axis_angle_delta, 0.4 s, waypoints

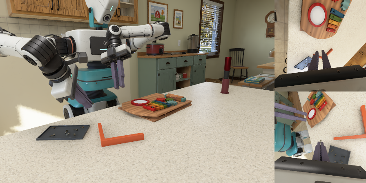R 444 -281 85, -31 58 -75, 65 -44 -62, 2. L 444 -136 133, 49 -27 -83, 82 46 34, 14. Base. Camera 1026 -543 283, -73 63 -25, 66 75 -2

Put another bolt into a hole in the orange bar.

right position: 1.7 3.1 1.0; rotation: 0.53 -0.60 0.60 34.2; gripper: 0.3
left position: 0.0 0.0 0.0; rotation: -0.39 0.92 -0.08 0.1
base: 0.0 0.0 0.0
